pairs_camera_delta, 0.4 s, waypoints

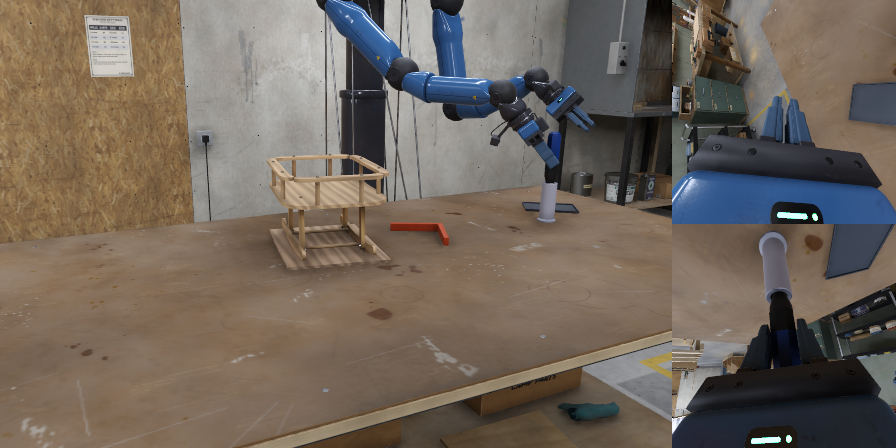R 575 -168 1529, 61 79 4, 27 -25 93, 36. L 733 -286 1666, 52 72 -46, -63 69 36, 10. Base. Camera 406, 0 -96 -26

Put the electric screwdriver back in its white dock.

R: position x=-1 y=+5 z=+2 rotation rx=-0.1 ry=+0.0 rz=+0.0 grip=-36 | L: position x=+0 y=+0 z=+0 | base forward=+0 left=+0 turn_left=+0.0
